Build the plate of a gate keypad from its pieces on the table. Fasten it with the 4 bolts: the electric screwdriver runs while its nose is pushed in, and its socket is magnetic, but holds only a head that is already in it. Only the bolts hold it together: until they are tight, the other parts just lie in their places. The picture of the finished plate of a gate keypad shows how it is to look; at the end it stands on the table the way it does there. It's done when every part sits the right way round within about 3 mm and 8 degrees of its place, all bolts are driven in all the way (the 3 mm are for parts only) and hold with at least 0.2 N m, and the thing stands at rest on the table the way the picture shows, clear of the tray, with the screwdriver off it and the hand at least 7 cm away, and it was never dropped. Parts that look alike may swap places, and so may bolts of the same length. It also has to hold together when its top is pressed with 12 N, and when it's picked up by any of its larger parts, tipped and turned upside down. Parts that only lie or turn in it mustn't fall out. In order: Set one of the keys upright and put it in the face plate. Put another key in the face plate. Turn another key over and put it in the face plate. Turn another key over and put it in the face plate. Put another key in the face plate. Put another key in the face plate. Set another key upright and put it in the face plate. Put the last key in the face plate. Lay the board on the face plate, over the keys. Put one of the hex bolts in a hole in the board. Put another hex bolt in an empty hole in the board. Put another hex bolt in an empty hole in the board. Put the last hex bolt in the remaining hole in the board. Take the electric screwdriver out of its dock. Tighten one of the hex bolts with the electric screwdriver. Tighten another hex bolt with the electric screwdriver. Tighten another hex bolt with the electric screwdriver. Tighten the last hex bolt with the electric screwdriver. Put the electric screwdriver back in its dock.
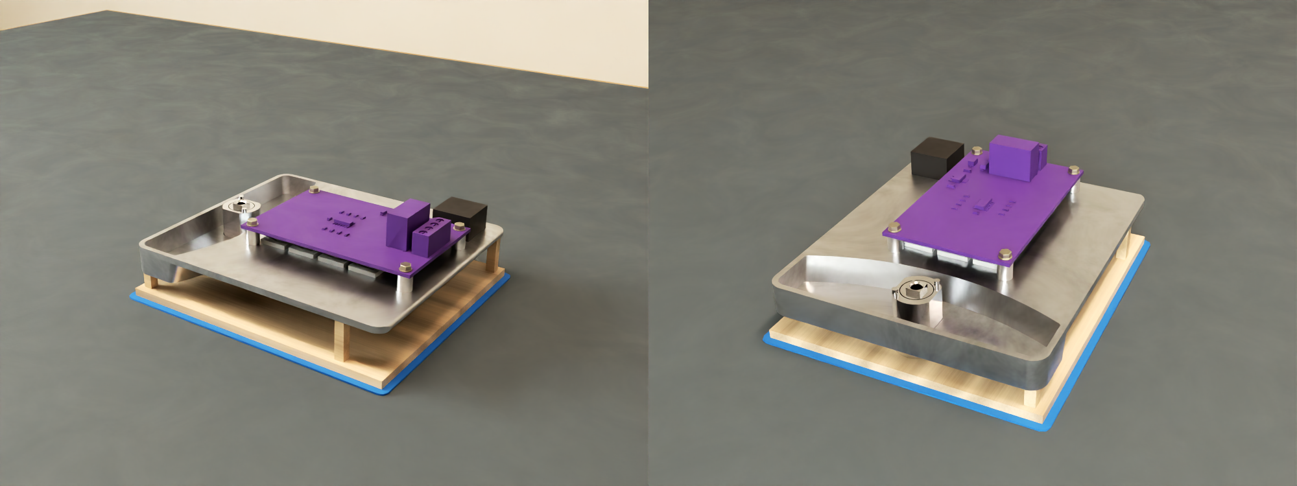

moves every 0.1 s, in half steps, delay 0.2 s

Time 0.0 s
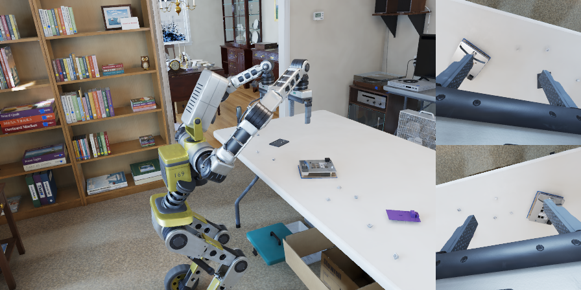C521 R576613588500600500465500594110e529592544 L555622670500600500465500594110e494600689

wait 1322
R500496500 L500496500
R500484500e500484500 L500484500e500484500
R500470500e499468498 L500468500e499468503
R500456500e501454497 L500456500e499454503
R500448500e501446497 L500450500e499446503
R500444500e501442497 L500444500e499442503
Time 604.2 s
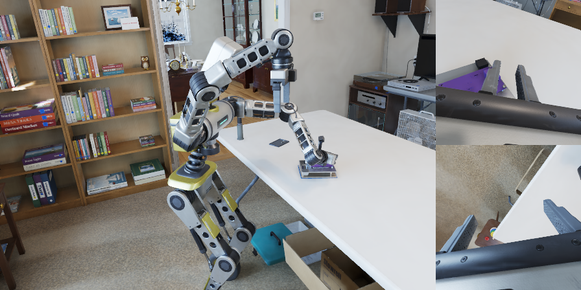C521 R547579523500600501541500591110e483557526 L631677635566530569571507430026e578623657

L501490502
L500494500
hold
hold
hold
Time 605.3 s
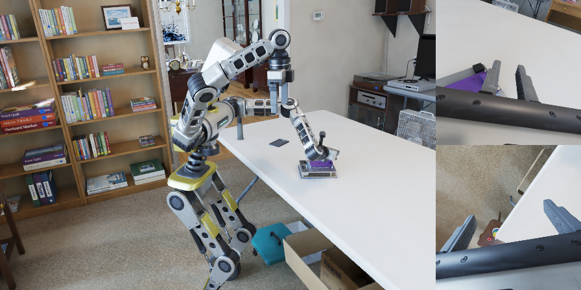C521 R543579520500600500545500589110e481558525 L632672629568530567568507427026e579618654

R465500479500510500500e464494487 L498500447500510500500 B500500445
R468500485500508500500 L495500453500508500500 B500500437
R469500487500506500500 L493500459500508500500 B500500431
R472500489500506500500 L491500464500508500500 B500500427
R479498495500506500500e481498503 L493498472 B500500424
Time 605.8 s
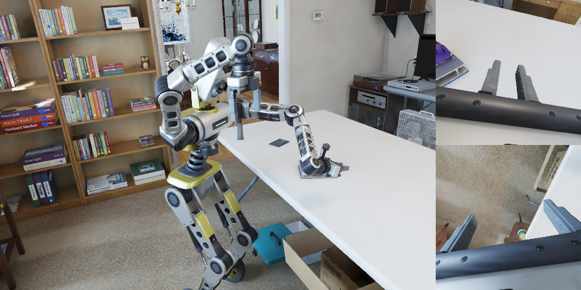C521 R511579503500600500568500573110e454558522 L627672583584530545545508411026e580619625

R484498499500504500500 L493500481500504500500 B500500423
R491500500 L496500491 B500500424
B500500427
R506500499 L503500505 B500500431
R513500500500498500500 L509500513498498501500 B500500436
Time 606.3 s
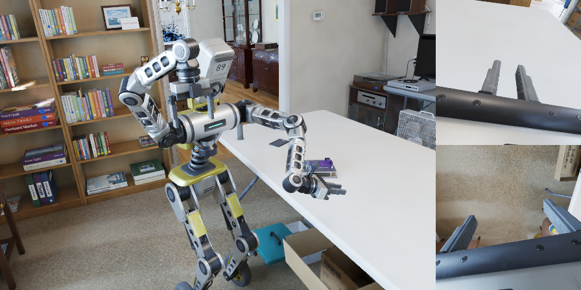C521 R471579496501600500588499547110e421558532 L606672534594530515514508401026e572620590

R520500499500496500500 L517500521500496500500 B500500444
R526498498500494500500 L521500525500494500500 B500500453
R532500497500492500500 L527500531500492500500 B500500463
R536500496501492502500 L530500534500492500500 B500500474
R539500494501490502500 L535500538500492500500 B500500485
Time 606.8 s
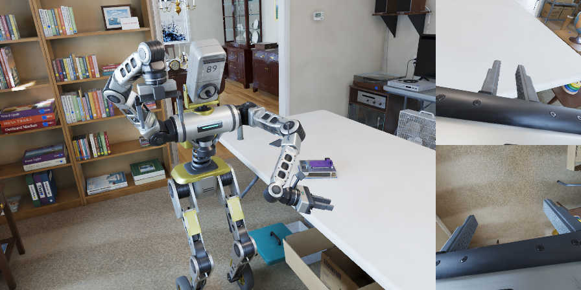C521 R449579498501600500595499531110e406558544 L588672511595530498495507400026e566619569

R542500495500490500500 L538500539500490500500 B503500495
R538500495500492500500 L534500537500490500500 B514500500
R529502495500494500500 L524502526500494500500 B529500500
R518504491 L513504512500496500500 B540500499
B542500499
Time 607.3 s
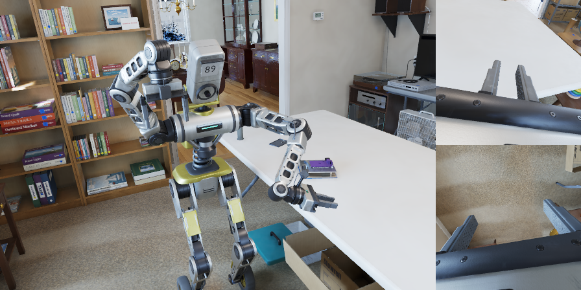C521 R455578495500600500594500535110e411558543 L595671514595530502500507400026e572618567

L501500502 B533500500
R502498504 L500500504 B516500500
L501498506500500500500 B502500503
R505496506497496499500 L506496513500498500500 B497500511
R518498500500494500500 L515498521500496500500 B498500521
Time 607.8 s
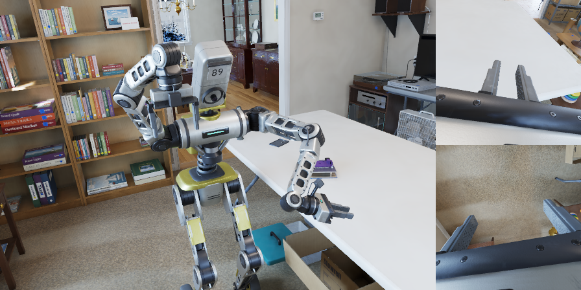C521 R463579478500600501594500535110e420558525 L602672499595530503501507400026e580618551

R533502495501494502500 L525502528500494500500 B500500530
R537502497500492500500 L528502533500492500500 B501500538
R534500501499492498500 L525500537500492500500 B501500547
R532500502500492500500 L521500537500492500500 B500500554
R532500502500492500500e535498507 L518500536500492500500 B500500561
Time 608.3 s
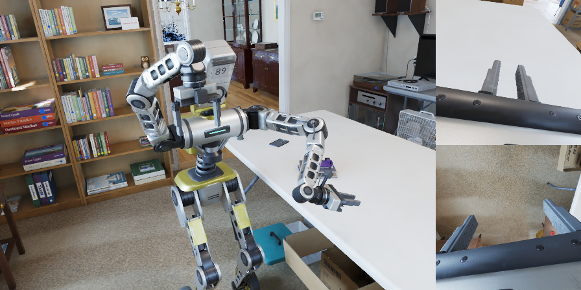C521 R482579478500600501586499550110e432558520 L616672521594530518517507402026e587617565

R529500504500494500500 L514500533500494500500 B500500566
R523498506500494500500 L513498530500494500500 B500500571
R521500505 L509500527500494500500 B500500575
R517500507499496498500e514496511 L505500524 B500500578
R513500507 L503500519500496500500e502492508 B500500580
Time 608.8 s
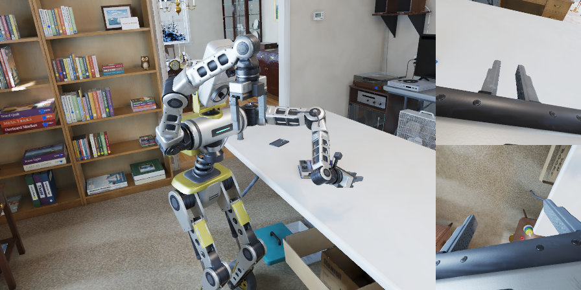C521 R520579486500600501567499575110e461558514 L635672568583530546546507412026e597617599

R507498505498498501500 L500500513 B500500580
L500500504 B500500579
B500500578
R497500499 L500498496 B500500575
R494500496 L500498491500502500500 B500500571
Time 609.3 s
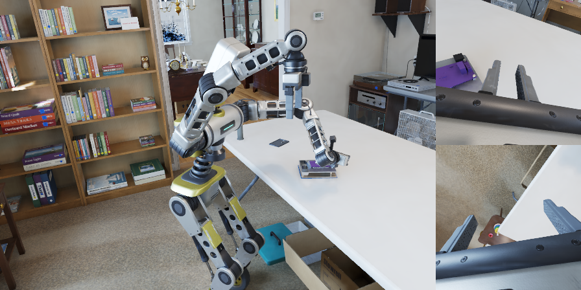C521 R556579506499600500539500592110e490557516 L638672621564530570572507431026e592615638

R490500489502504499500 L503500483 B500500566
R488500486 L504500478500504500500 B500500561
R487500484500504500500e487504484 L507500474500504500500 B500500554
R485500483499506498500 L510500470500506500500 B500500546
R482500478500506500500 L511500468500506500500 B500500538
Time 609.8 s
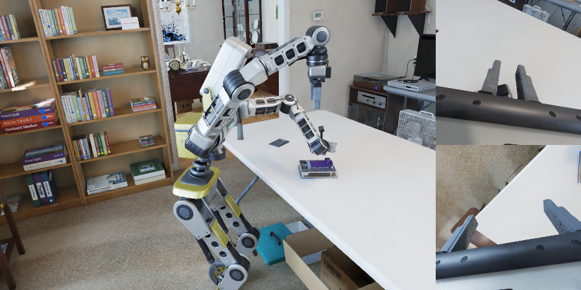C521 R576579527500600501516499599110e511557520 L629672657546530583586507450026e579616665

R480498474500508500500 L513500464500506500500 B500500530
R482500473500508500500 L516500461500508500500 B500500521
R481502471500508500500 L517500458500508500500 B500500511
R480500470500508500500 L517498458500508500500
R482500473500506500500 L514498462500508500500
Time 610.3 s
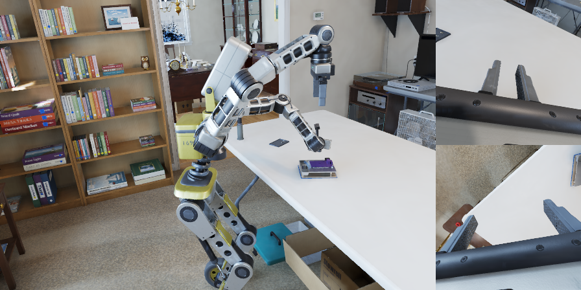C521 R580579533500600500511500599110e518557519 L626672665541531586589507455026e572617671

R487500482500504500500 L511500472500506500500
R494500492500504500500 L504502487
L503502496
R500500500 L502500499
hold
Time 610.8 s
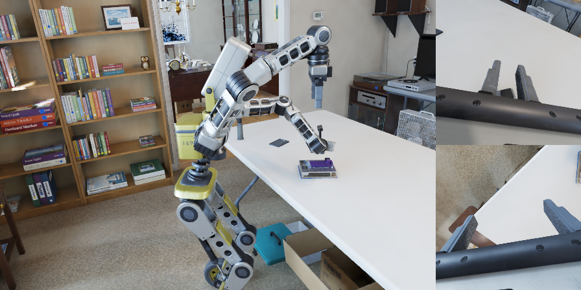C521 R577579528500600500516500599110e514557514 L629672658545531584587507451026e573618666

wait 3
L500500500
hold
L498500505497500499500
L495502512494498496500
L489506528484494490500
L483512547472490485500
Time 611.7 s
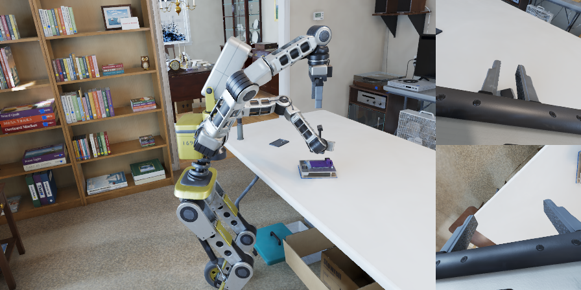C521 R577579528500600500516500599110e514557515 L628672659545531583587506451026e573618666

L475516566462484479500
L469518581453478474500
L466518589450472471500
L465516591449470474500
L464518589450468476500
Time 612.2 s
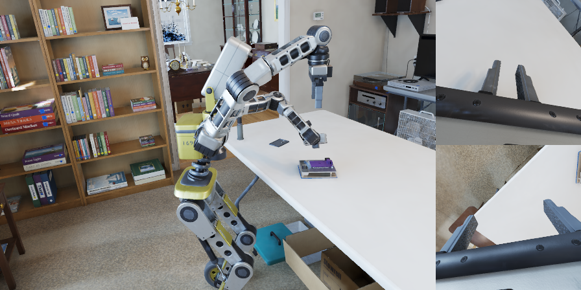C521 R577579528500600500516500599110e514557515 L622675675541550576591475467026e567617686

L463520588453464477500
L463522588454460480500e422498577
L463522588453460483500
L463522588454458485500
L463522588457456486500
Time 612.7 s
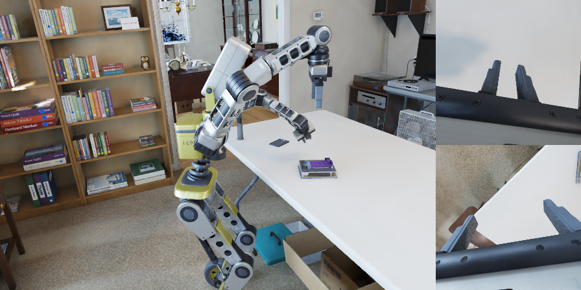C521 R577579528500600500516500599110e514557514 L612681700531574559585451516026e547617712

L466518589458454487500
L465516591460452491500
L465516591462450495500
L466516589461448497500
L467516586462448501500
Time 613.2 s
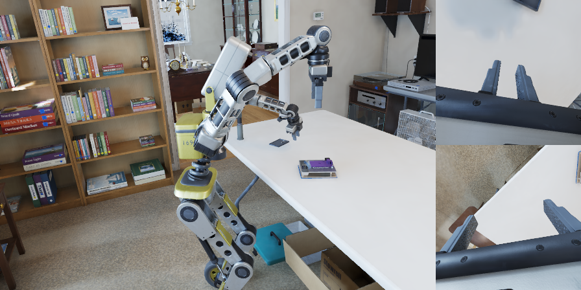C521 R577579528500600500516500599110e514557514 L603686725519591537560459569026e527617725

L468514588465446502500
L468516583469448504500
L468518579472450507500
L471522564477458507500
L479526547483470506500
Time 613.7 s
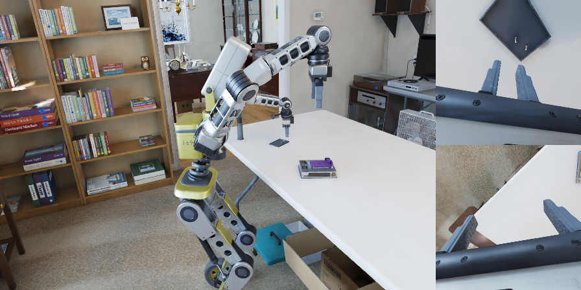C521 R577579528500600500516500599110e514557514 L593691749506599510517489598026e522617726

L486524530491482504500
L493520513
L497512504
hold
hold
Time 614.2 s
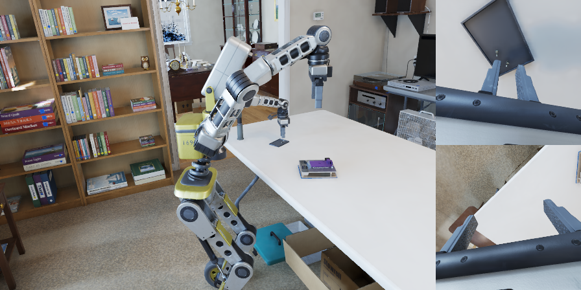C521 R577579528500600500516500599110e514557514 L589697758501600500498500600026e529620724

hold
L498500501
hold
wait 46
L500504500500500500483
L500516500
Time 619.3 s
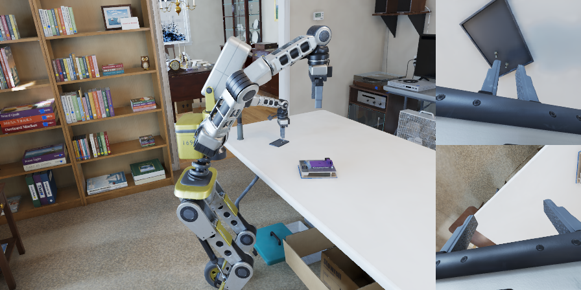C521 R577579528500600500516500599110e514557514 L589697758500600500498500600026e529620724

L499526498
L497530499
L498528501500502500500
L500520500
L499510498
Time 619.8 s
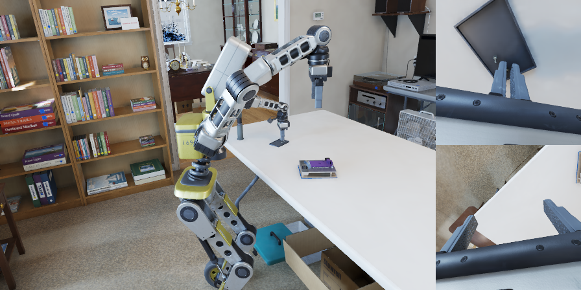C521 R577579528500600500516500599110e514557514 L589702758500600500498500600008e530622723

hold
L500502500
L500502500
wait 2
L500502500500500500497
hold
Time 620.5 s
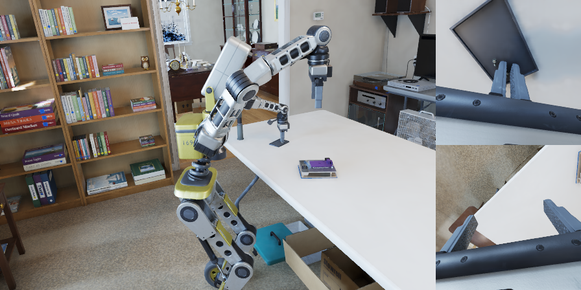C521 R577579528500600500516500599110e514557514 L589704757500600500499500600008e531623722

hold
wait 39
L500502500500500500497
L500494500
L497486499
L496470497500502500500
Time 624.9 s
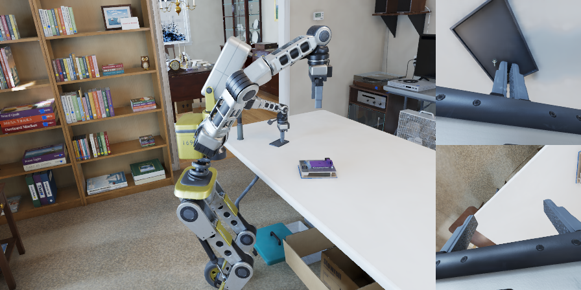C521 R577579528500600500516500599110e514557514 L589704757500600500499500600006e531623722

L499458494497506499500
L503456483495520498500
L504462469491536500500
L505476453487550497500
L506490441484564495500
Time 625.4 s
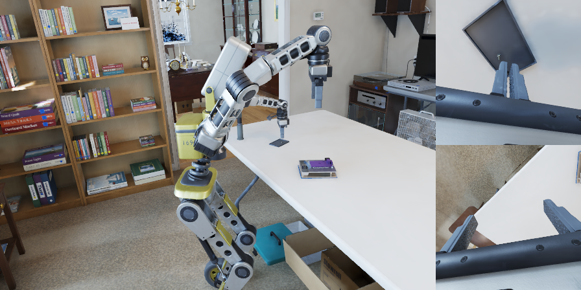C521 R577579528500600500516500599110e514557514 L588696756501600498506501600006e527620725

L505494435480572492500
L505494430479574488500
L505494430479572486500
L504494433480572483500
L504494433480572479500
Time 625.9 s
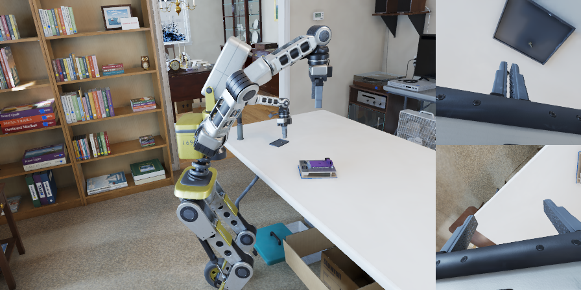C521 R577579528500600500516500599110e514557514 L590692740501598482562513578006e524619726

L504496433481572476500
L504496433482570473500
L507494434481570471500
L505492435480568470500
L505492430481568467500
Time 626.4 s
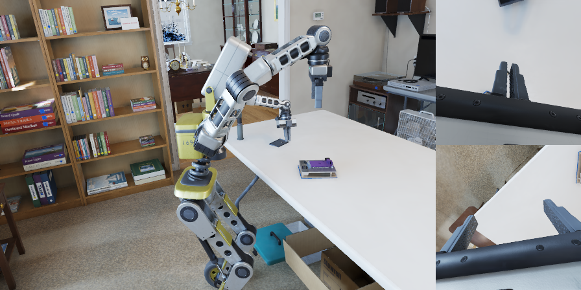C521 R577579528500600500516500599110e514557514 L591691721503593464598504519006e522619726

L506494432482566464500
L504494433482564460500e506496499
Re501502502 L505494435481562458500
L505494435482562455500e508502498
L504494433481560453500
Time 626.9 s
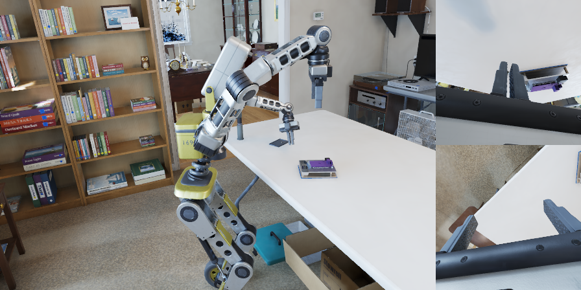C521 R577579528500600500516500599110e514556514 L593689702503584446586471459006e523619726

L504490433482558451500
L503492434484556450500
L505490435483554448500
L504492433481552445500
L504492433482550442500
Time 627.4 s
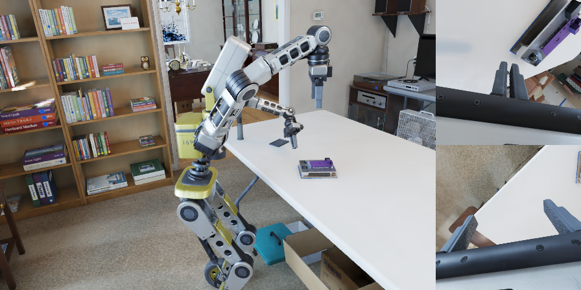C521 R577579528500600500516500599110e514556514 L594687684503573431531434432006e525620725

L504490433482548442500
L505490435483544439500e517506494
L505492435482542437500
L505490435483540435500
L503494434483538435500
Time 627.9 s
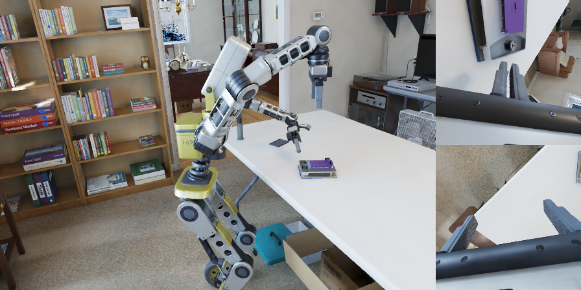C521 R577579528500600500516500599110e514556514 L595684665504558419461426446006e529623724

L505492435483536435500
L505490435484534432500
L505492435484530432500
L504498445486524440500
L503506456487518451500
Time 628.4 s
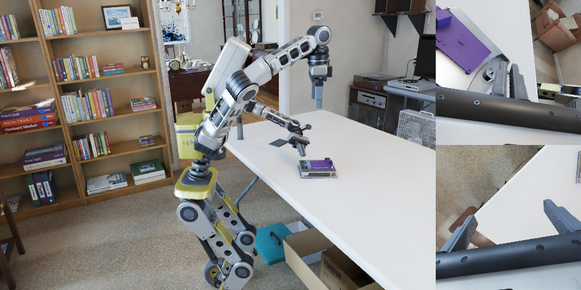C521 R577579528500600500516500599110e514557514 L596682647504541409410462479006e533628720

L504510471490510467500
L502510486496506482500
L502508495
hold
hold
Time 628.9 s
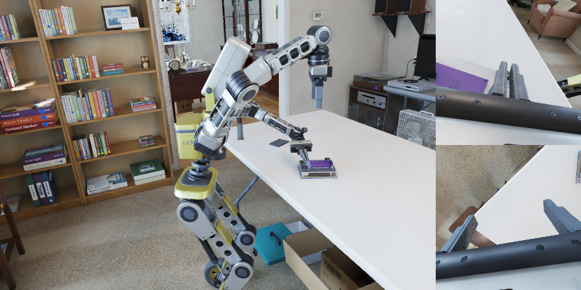C521 R577579528500600500516500599110e514557514 L597683637504530405400499496006e537635717

hold
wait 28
L505500502
L516500501e513498494
L530502501
L538504501
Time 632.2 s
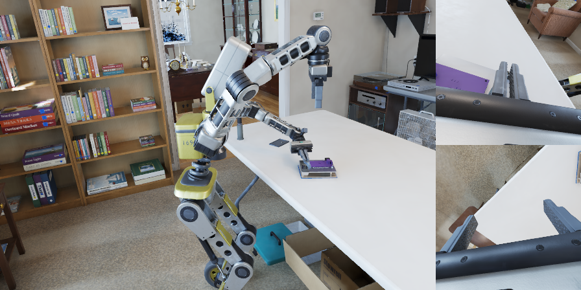C521 R577579528500600500516500599110e514557514 L598684637504530405400499496006e537635716

L532512502
L519522502
L507524501
L502520499
L500514500
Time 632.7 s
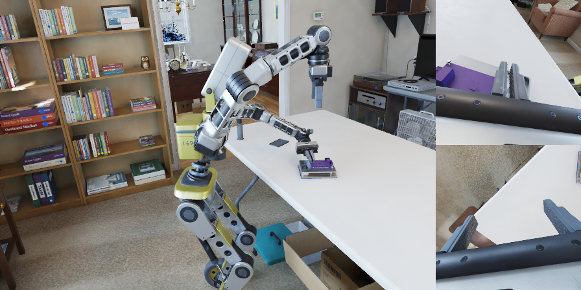C521 R577579528500600500516500599110e514557515 L605686637504530405400499496006e543638712

L502510499
L501506497
hold
hold
hold
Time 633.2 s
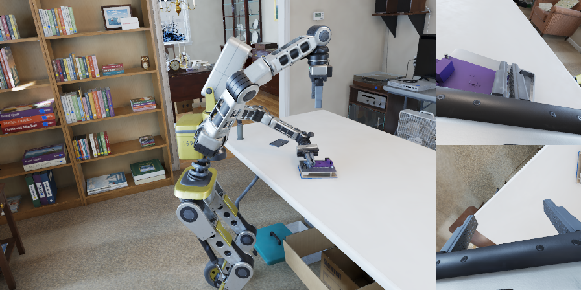C521 R577579528500600500516500599110e514557515 L606690637504530405400499496006e543640710

hold
hold
hold
hold
hold
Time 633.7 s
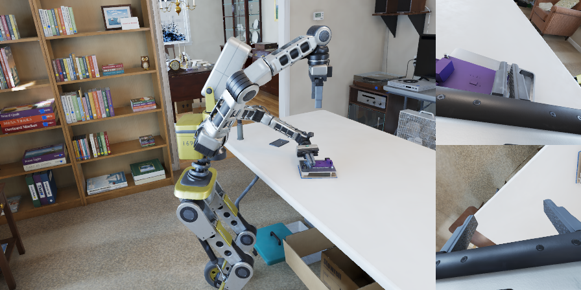C521 R577579528500600500516500599110e514557515 L606690637504530405400499496006e543640710

L500502500
L500502500500500500511
hold
hold
hold
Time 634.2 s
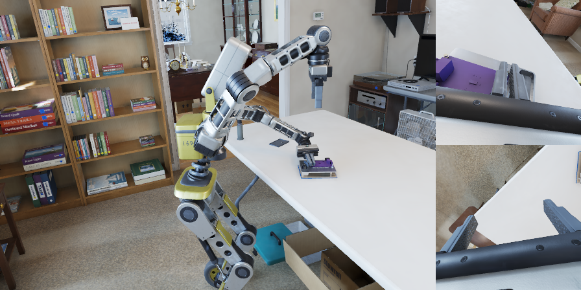C521 R577579528500600500516500599110e514557515 L606690637504530405400499496014e543640710

hold
hold
hold
hold
hold
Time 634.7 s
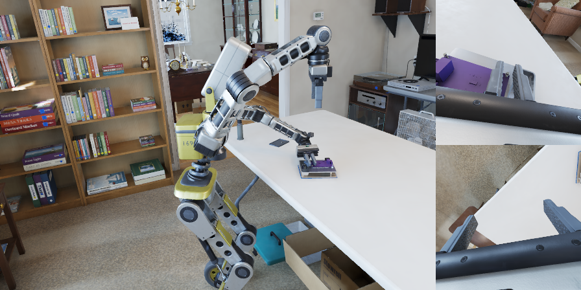C521 R577579528500600500516500599110e514557515 L606690637504530405400499496017e543640710

hold
L500496500
L498488501
L499478503
L500472504
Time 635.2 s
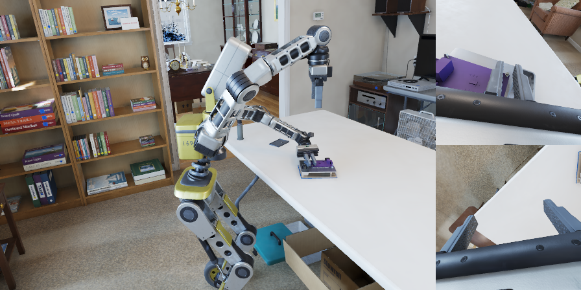C521 R577579528500600500516500599110e514557515 L606690637504530405400499496017e543640710

L499472507
L499478507500500500509
L500488504
hold
hold
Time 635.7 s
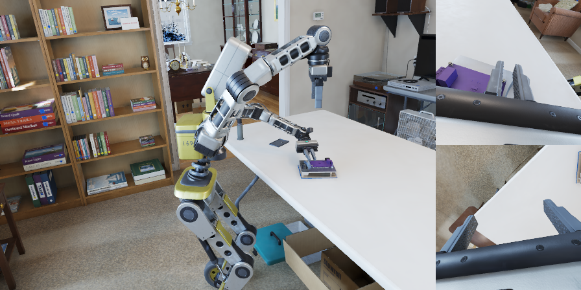C521 R577579528500600500516500599110e514557515 L605684638504531405400499496019e542636713

hold
hold
hold
hold
hold
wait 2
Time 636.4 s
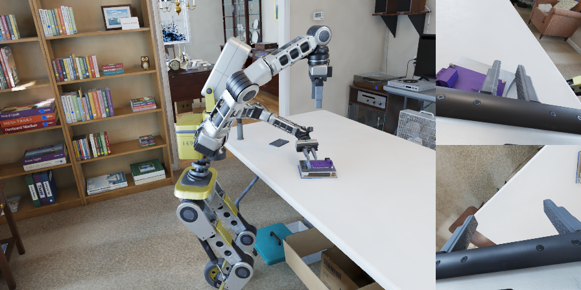C521 R577579528500600500516500599110e514557515 L605683638504530405400499496026e542636713

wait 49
R500498500 L500498500
R500490500e499488498 L500488500e502486499
R500476500e499472498 L500474500e502470499
R500460500e499458498 L500460500e502458499
R500450500e499448498 L500452500e502450499
R500444500e499442498 L500444500e502442499
R500442500e500438496 L500442500e499440498
